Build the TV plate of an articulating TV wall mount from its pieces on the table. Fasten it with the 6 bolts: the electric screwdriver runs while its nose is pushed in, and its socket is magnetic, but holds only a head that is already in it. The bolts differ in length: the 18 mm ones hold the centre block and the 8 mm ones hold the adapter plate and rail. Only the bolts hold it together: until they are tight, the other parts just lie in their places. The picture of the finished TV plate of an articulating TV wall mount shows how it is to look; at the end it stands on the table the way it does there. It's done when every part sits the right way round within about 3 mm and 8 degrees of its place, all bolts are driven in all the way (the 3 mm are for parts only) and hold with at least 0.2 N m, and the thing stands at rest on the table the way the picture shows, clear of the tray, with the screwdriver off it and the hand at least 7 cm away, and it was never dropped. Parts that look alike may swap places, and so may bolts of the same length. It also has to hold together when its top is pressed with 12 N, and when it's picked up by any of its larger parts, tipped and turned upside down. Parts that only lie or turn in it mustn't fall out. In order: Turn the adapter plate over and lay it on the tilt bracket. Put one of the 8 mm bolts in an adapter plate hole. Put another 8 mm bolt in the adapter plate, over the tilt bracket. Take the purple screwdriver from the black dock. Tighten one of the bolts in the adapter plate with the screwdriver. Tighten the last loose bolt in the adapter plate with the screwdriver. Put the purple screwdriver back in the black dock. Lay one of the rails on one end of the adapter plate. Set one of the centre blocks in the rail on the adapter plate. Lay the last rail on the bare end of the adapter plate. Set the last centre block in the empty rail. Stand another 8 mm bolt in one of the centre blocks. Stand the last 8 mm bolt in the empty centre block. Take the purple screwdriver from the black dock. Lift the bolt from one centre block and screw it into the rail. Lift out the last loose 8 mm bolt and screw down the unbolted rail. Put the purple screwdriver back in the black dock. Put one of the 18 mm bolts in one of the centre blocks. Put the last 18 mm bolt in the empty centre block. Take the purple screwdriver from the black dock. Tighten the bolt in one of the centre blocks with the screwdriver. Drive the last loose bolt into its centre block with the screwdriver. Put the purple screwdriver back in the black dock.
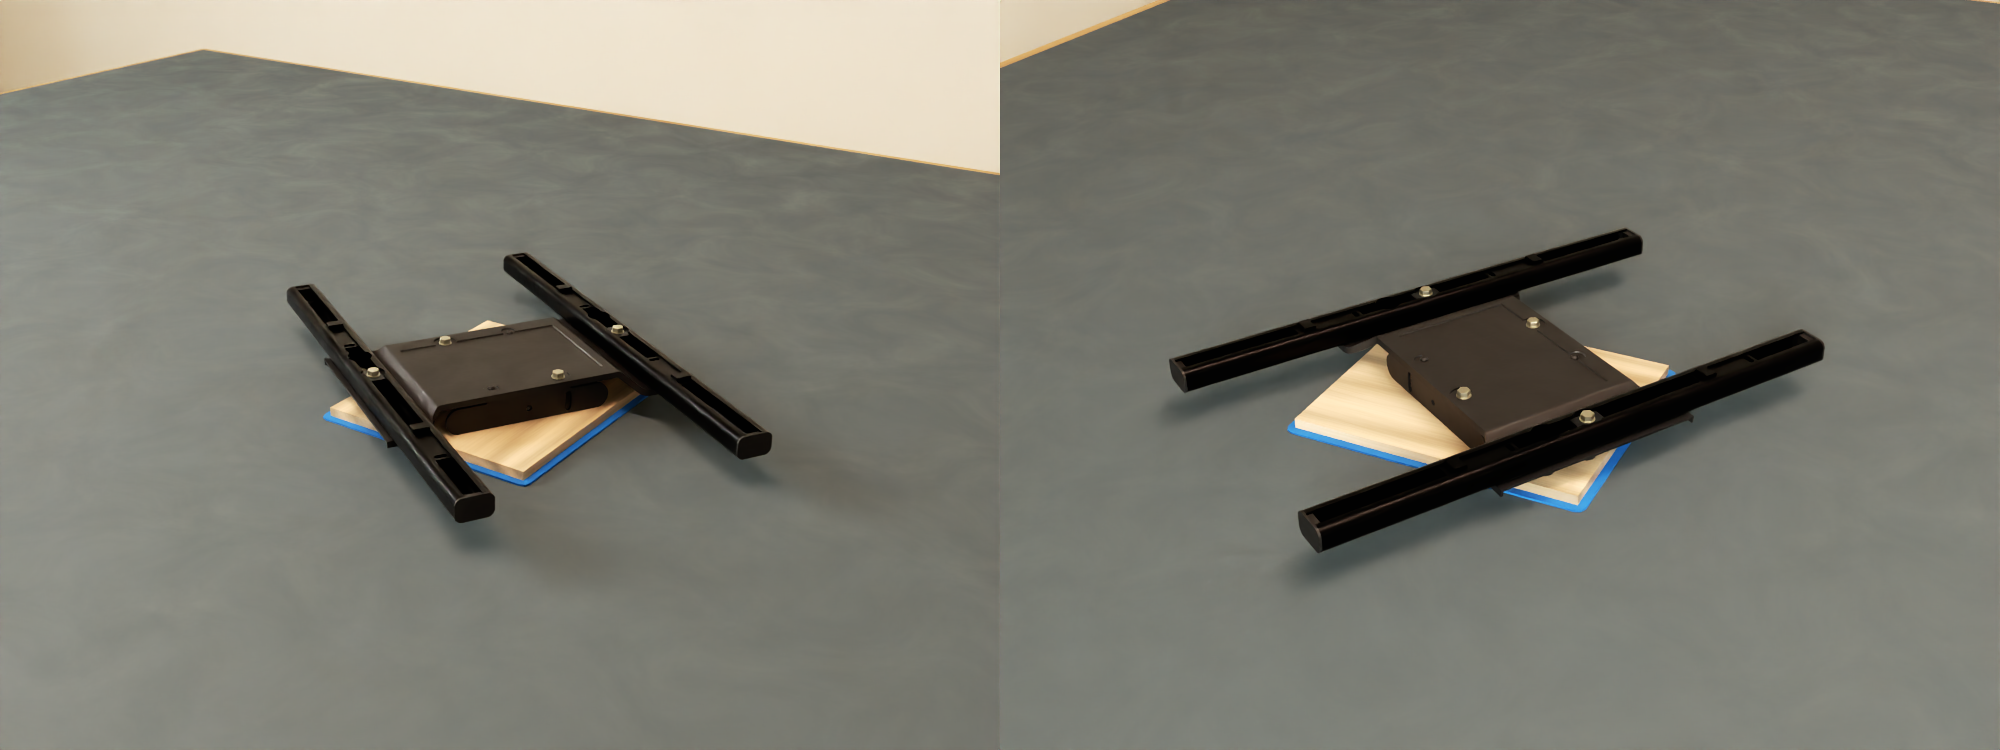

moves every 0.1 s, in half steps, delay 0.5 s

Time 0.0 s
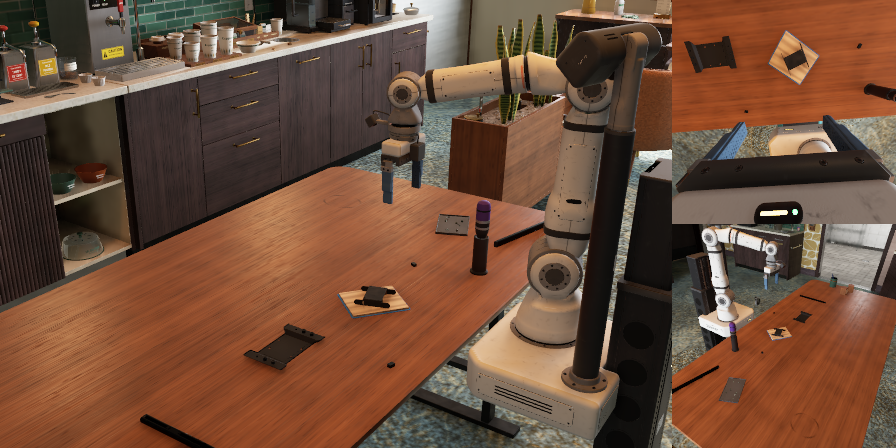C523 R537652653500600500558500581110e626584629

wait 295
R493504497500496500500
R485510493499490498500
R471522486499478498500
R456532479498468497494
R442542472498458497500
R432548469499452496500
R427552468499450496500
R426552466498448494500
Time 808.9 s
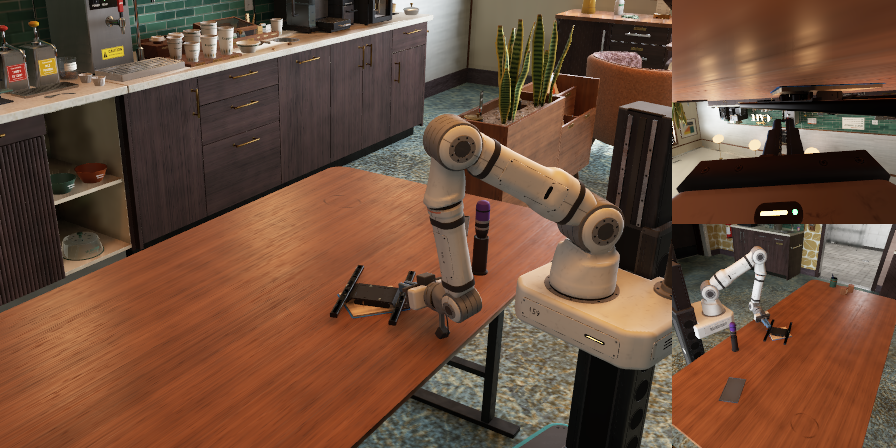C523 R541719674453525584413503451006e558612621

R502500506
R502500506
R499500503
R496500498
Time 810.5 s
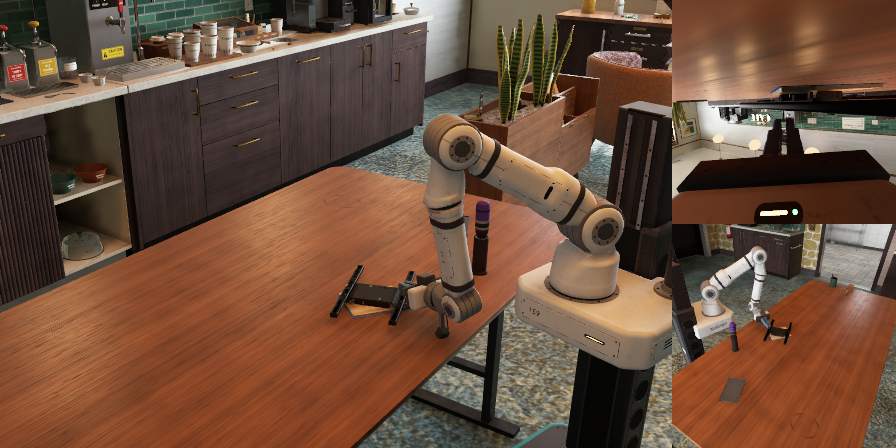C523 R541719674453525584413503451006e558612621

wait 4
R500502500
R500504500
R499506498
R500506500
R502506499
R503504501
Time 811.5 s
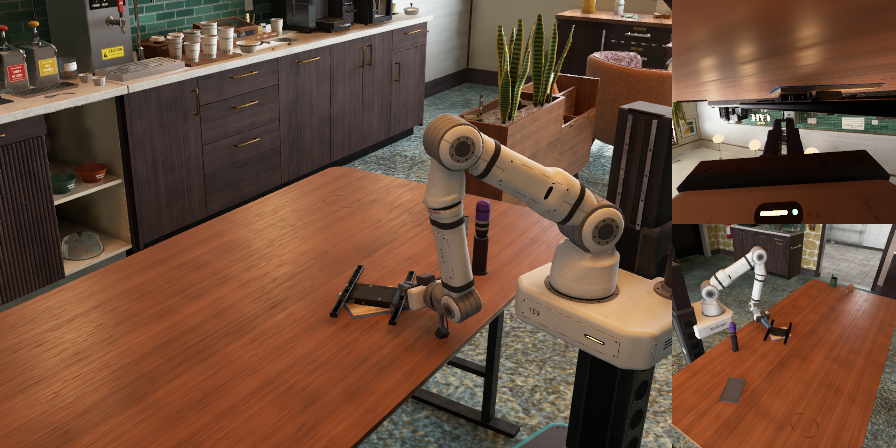C523 R541719673453525584413503451006e558612621

R502504499
hold
hold
hold
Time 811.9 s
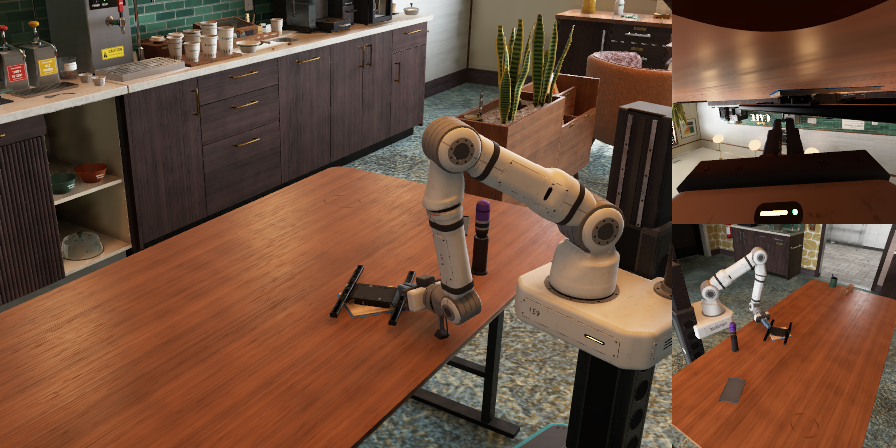C523 R541720673453525585413503451006e557614620

hold
hold
R500500500
hold
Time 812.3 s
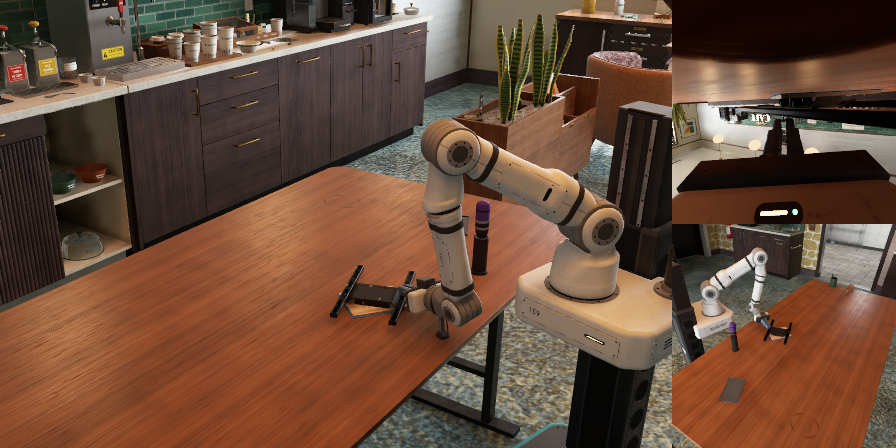C523 R541721673453525585413503451006e557614620

hold
R498500501
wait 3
R501502497
hold
R502502499
hold
R501500502
hold
R498500501
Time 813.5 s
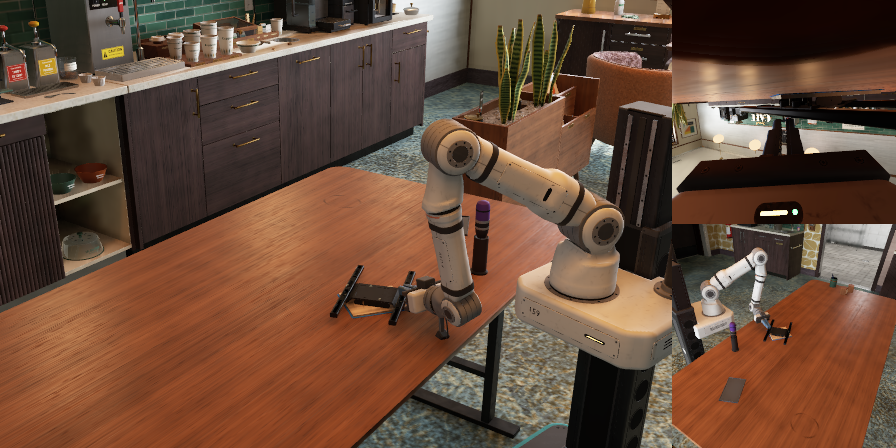C523 R541721673453525585413503451006e557614620

hold
hold
hold
hold
hold
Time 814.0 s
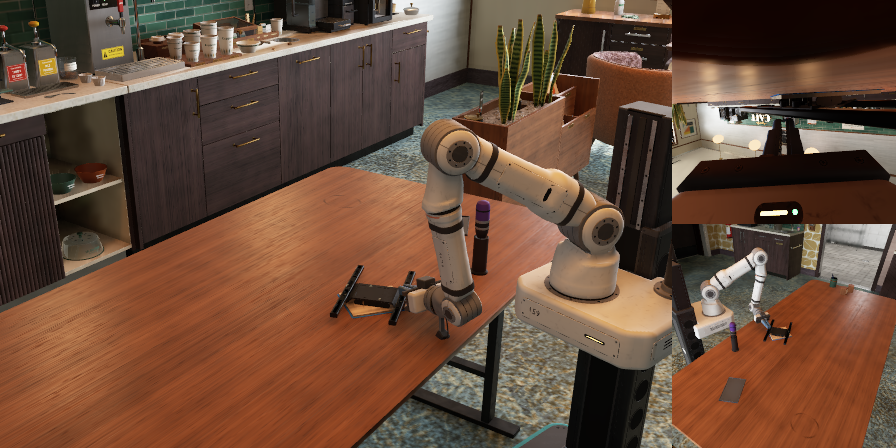C523 R541721673453525585413503451006e557614620

hold
hold
hold
hold
hold
hold
R500502500500500500514
R500502500500500500507
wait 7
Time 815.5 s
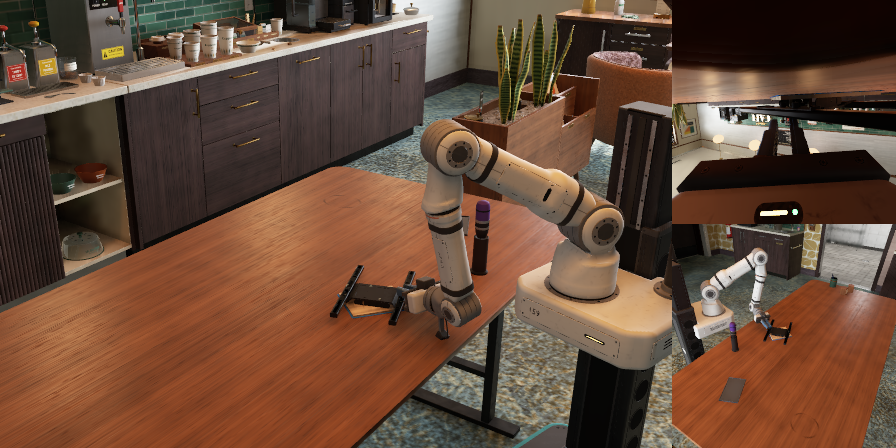C523 R541721673453525585413503451013e557614620

hold
hold
hold
hold
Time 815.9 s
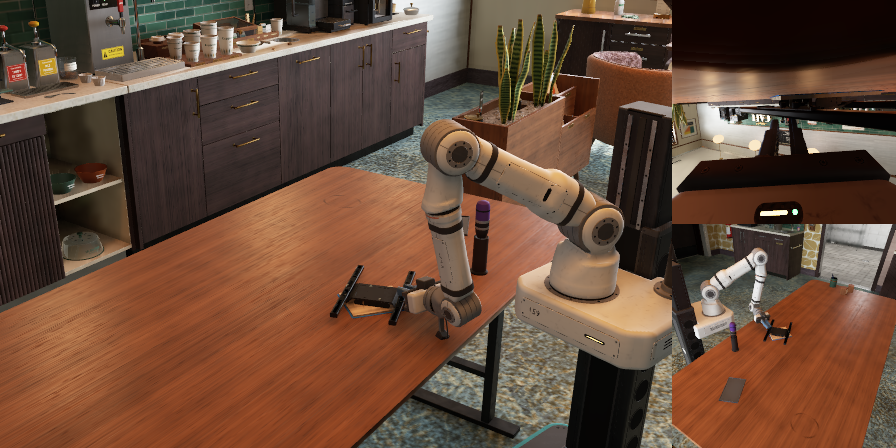C523 R541721673453525585413503451013e557614620

hold
hold
hold
hold
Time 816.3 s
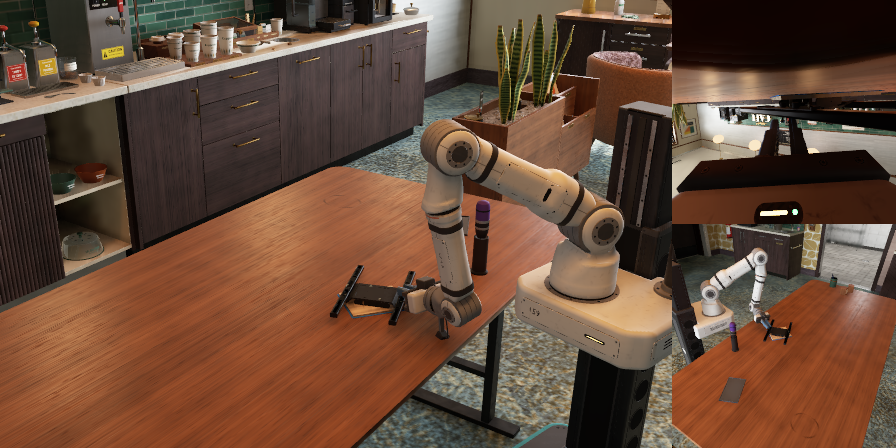C523 R541721673453525585413503451013e557614620

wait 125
R500498500
R500496500
R498492501
R498484501
R501476502500500500540
R504472502499504498540
R505474504496510498540
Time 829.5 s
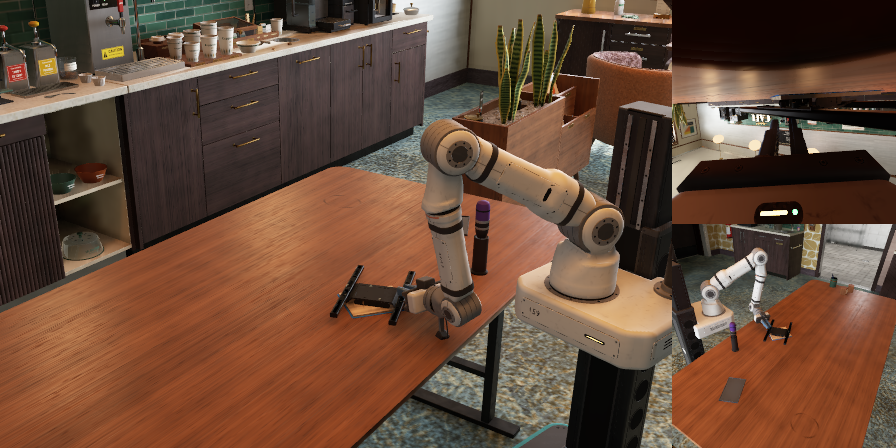C523 R541721673453525585413503451013e557614620

R507478507492522496540
R512484511488532496536
R515486514485542496500
R519486516482546495500
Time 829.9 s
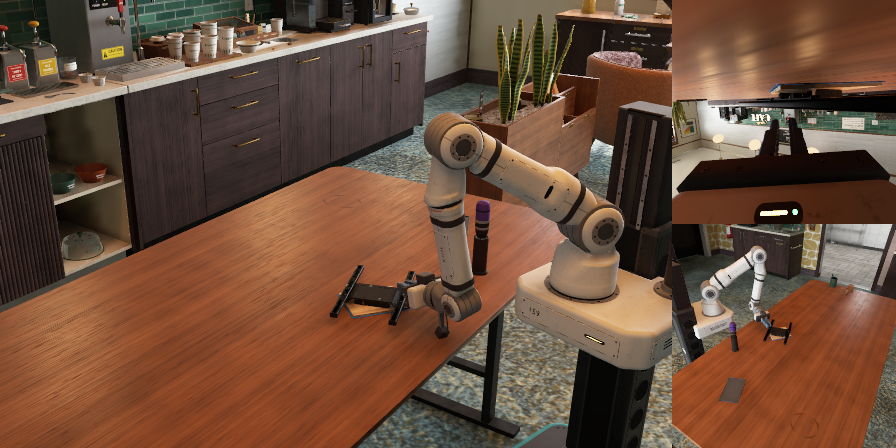C523 R541717673454526585413503451021e560609621

R519484516479550495500
R520484515478550496500
R519486514478550500500
R518486512480550502500
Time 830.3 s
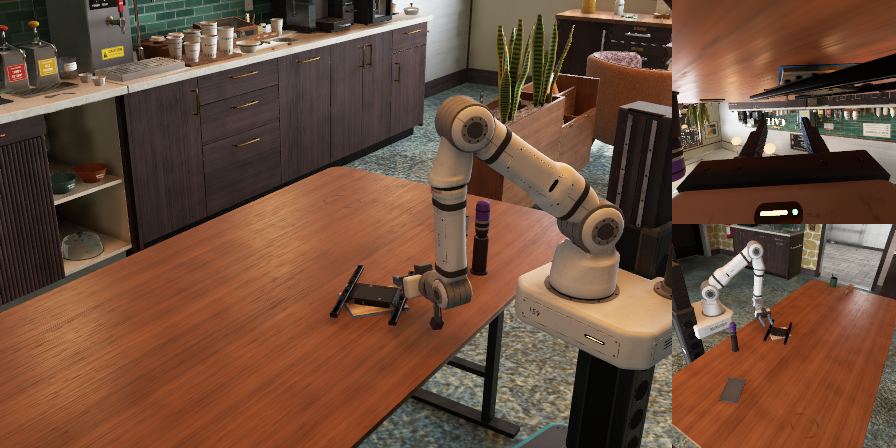C523 R543714675469532589406503466052e564603623

R518484512480550502500
R519484514479550505500
R520484515480550506500
R520484515481550508500
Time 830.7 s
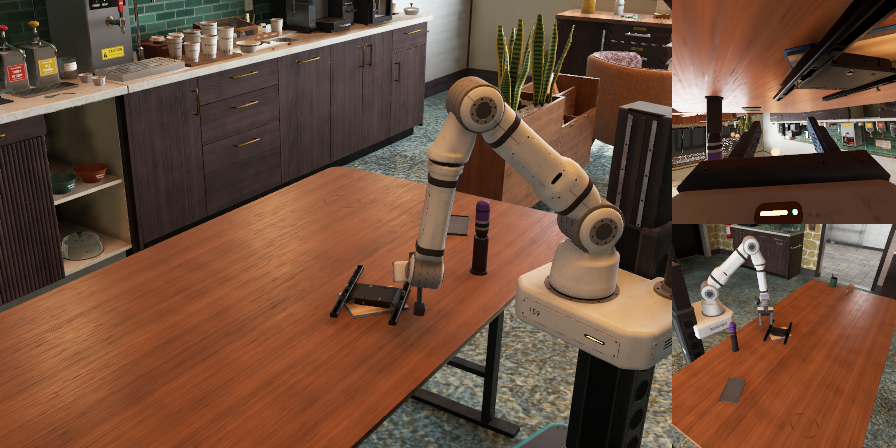C523 R547710678505547588400503504066e571594632

R517482515482550510500
R517482515484550511500
R516484513484550511500
R515484511485550513500
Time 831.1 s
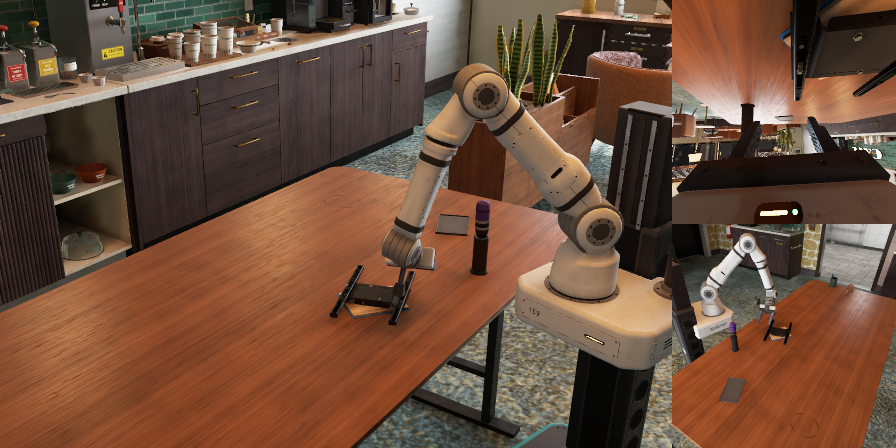C523 R551708681529558576406502534066e573590638

R517484510486550515500
R515484511488550518500
R516486513488550518500
R516484513491550518500
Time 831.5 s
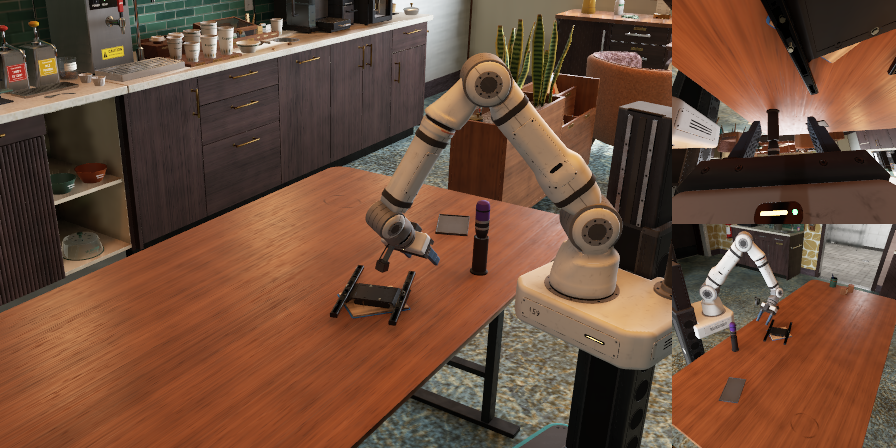C523 R555704683547569555423502564066e577586647

R515484511492550520500
R514484513494550519500
R515484511496550519500
R515484511498548521500
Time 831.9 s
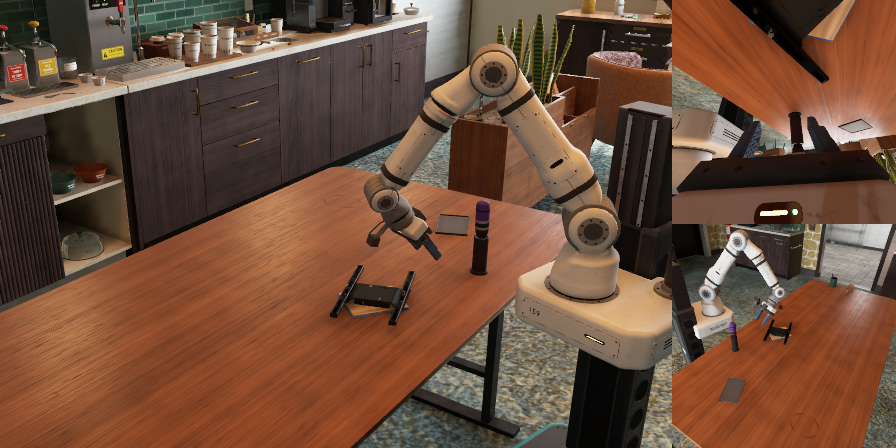C523 R558701686553580526453502588066e585582657

R515484511499548520500
R514484513500550522500
R512484514502550520500
R512484514505550521500
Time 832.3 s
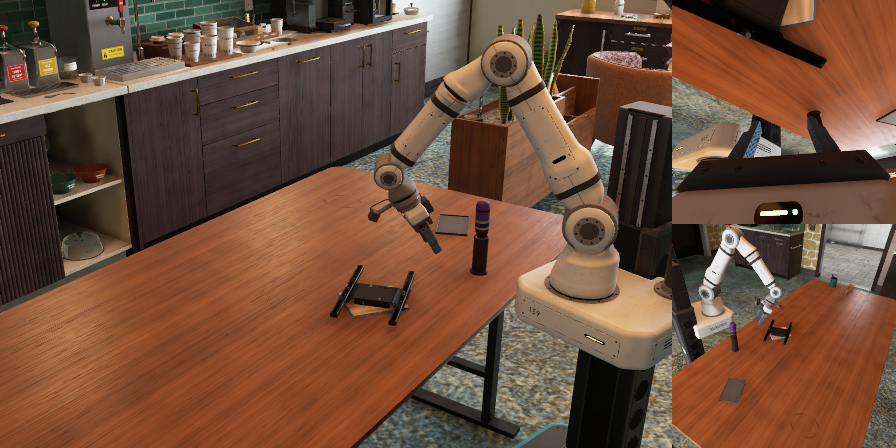C523 R561698688547588505487502599066e593578663

R512488514506550520500
R512490514508550519500
R513490515510550518500
R513490515511548516500
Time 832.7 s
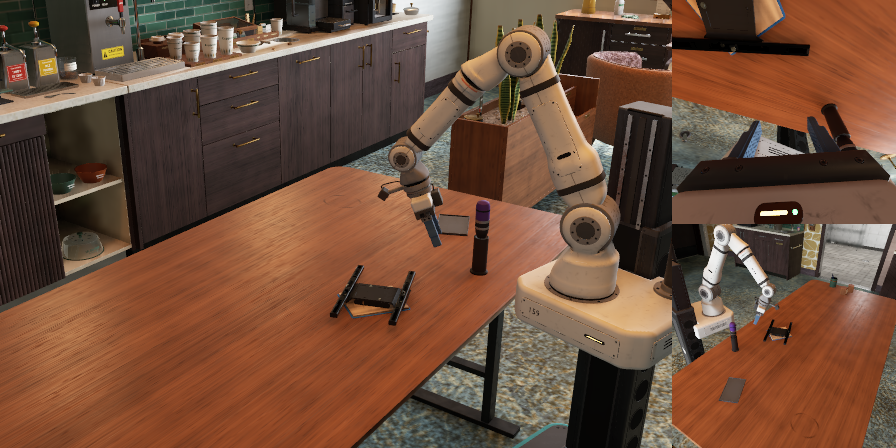C523 R564695690535594492517502599066e600575665

R513490515513548515500
R513490515515550514500
R514492517516550513500
R514492517516548513500
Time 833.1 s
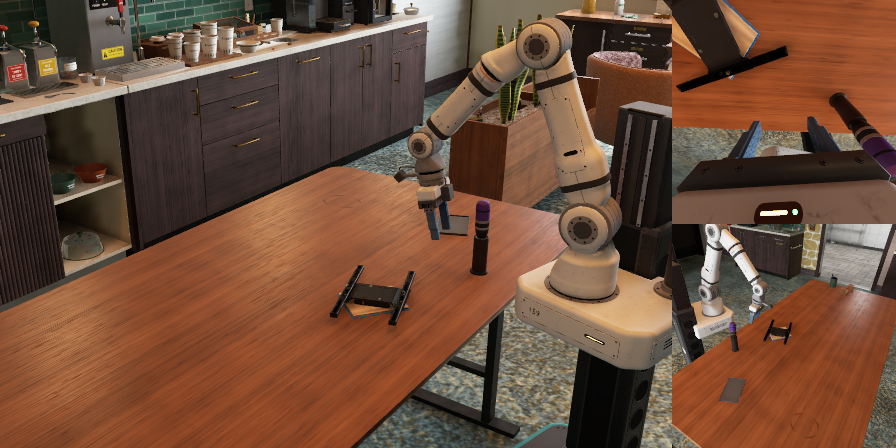C523 R566693693518598488550502587066e610571664

R514490517518548512500
R513490515518548509500
R513490515517544507500
R513490515518542505500
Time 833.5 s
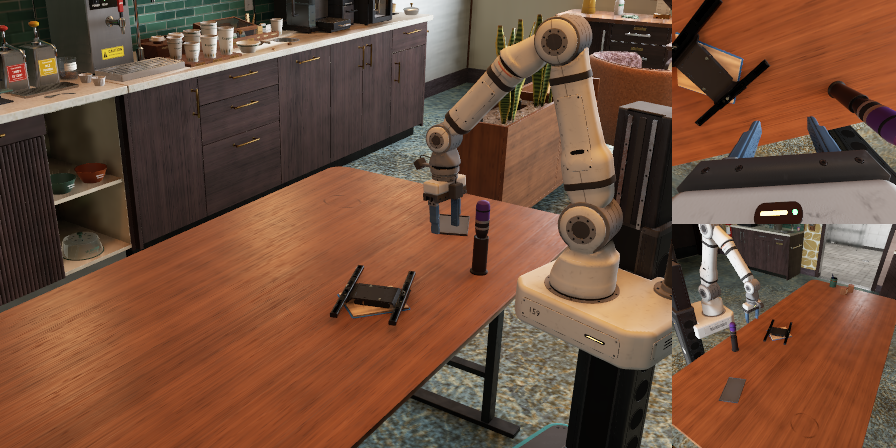C523 R569691697503600495579501561066e621567659

R515490514517540503500
R511492512517538503500
R511492512516538501500
R511492512516538501500
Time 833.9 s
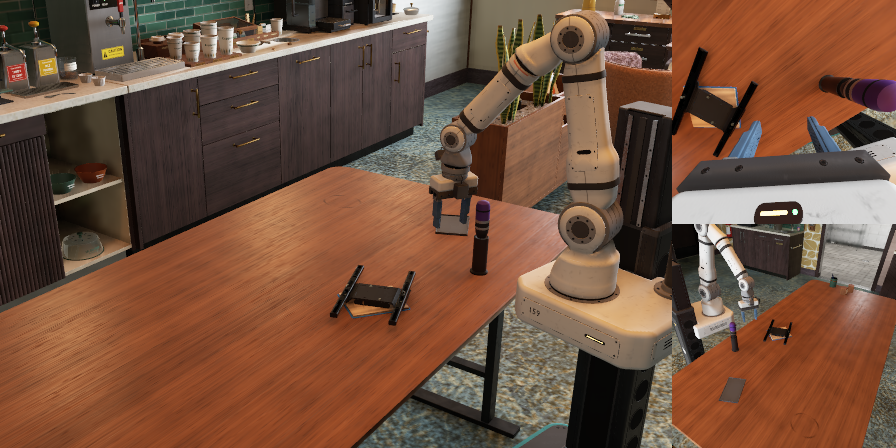C523 R572689699497600506594501535066e626566656

R512490514516538499500
R514492513516538499500
R512492514518540497500
R515492514517542496500
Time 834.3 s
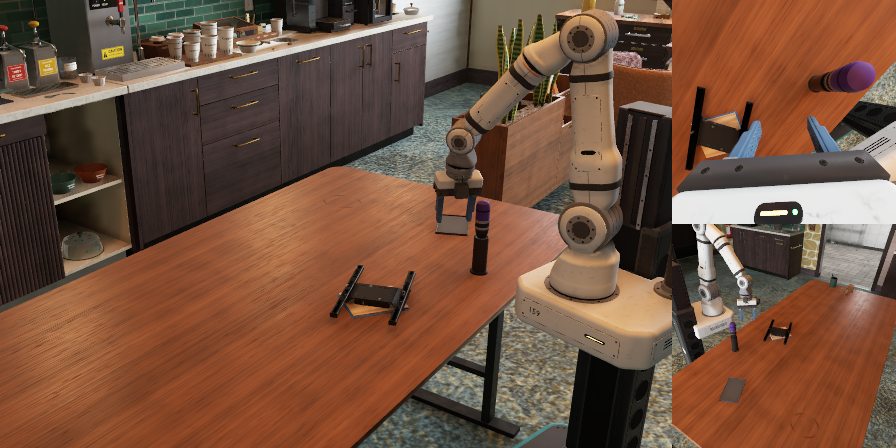C523 R574688702498598519600501508066e630565652

R513492515517544493500
R515492514519546492500
R516490516518548490500
R519488516518550490500
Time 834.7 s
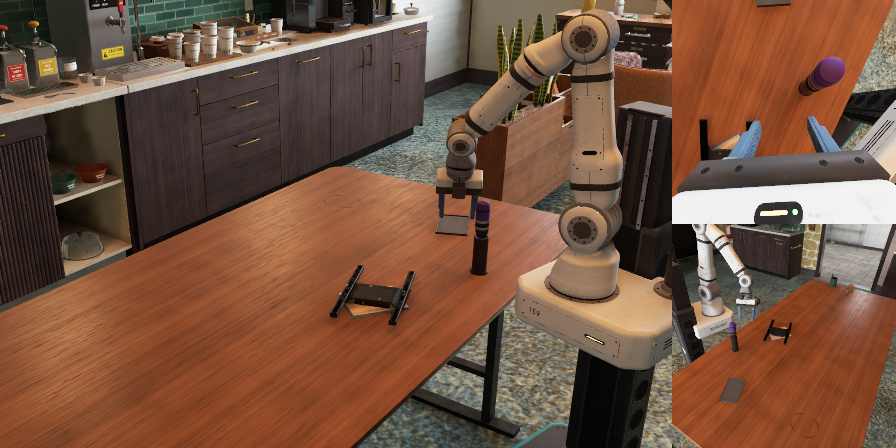C523 R577686705505595529598500482066e630565651

R519490516518550487500
R517490515517548486500
R515490514513544486500
R515494511510538486500
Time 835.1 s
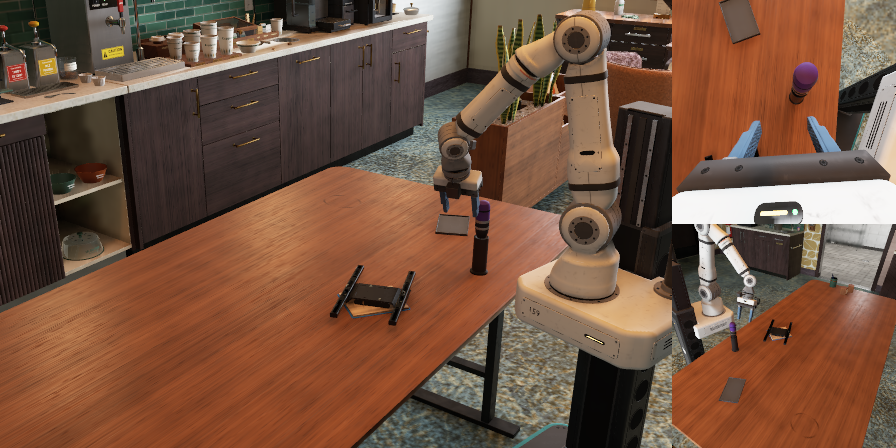C523 R580684708523590537586500448066e625566653

R515502511508528490500
R515512511504518492500
R517518510
R513518508
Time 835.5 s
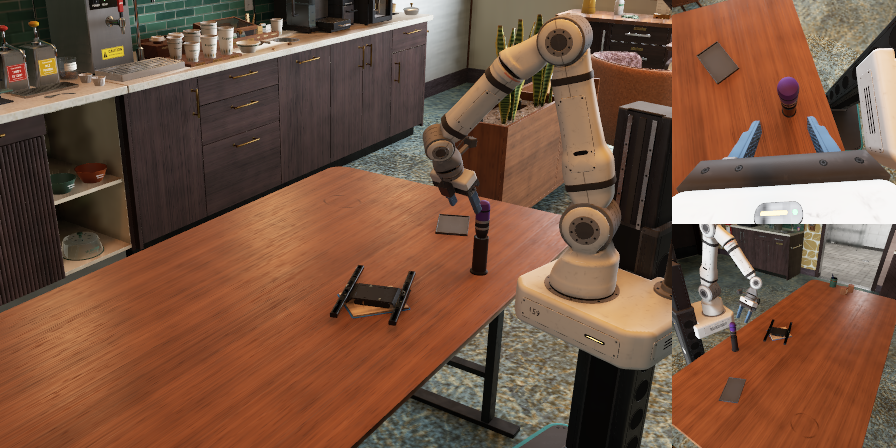C523 R584682711541584537566500425066e619567657

R507512503
R503504501
hold
hold
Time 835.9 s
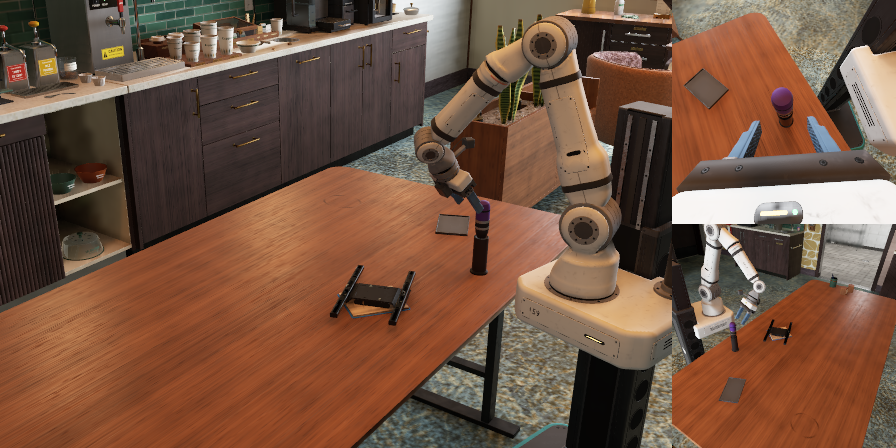C523 R587683713553579531552499414066e612570662

hold
hold
hold
hold
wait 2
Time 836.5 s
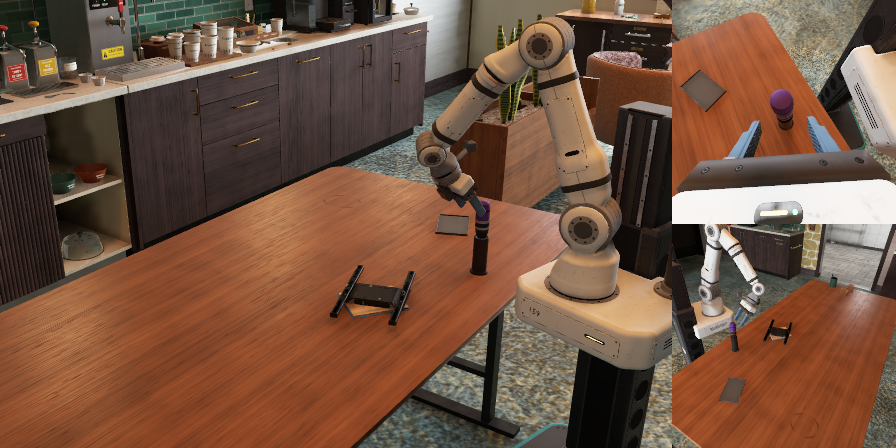C523 R588685714553579531552499415066e611570662

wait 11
R503502501
R504508502
R510516508
R516526513
R523534516
R527538518
R527538518
R526538516
R521530512
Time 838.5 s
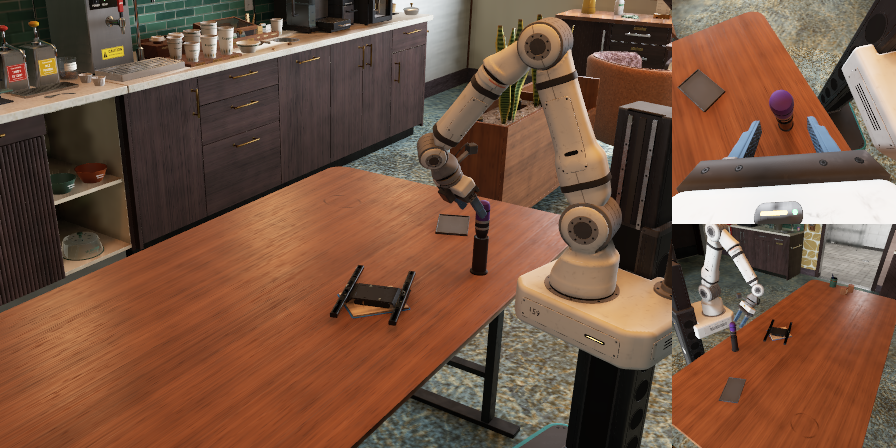C523 R589687715553579531552499415066e611571663

R515520507
R506510505
hold
hold
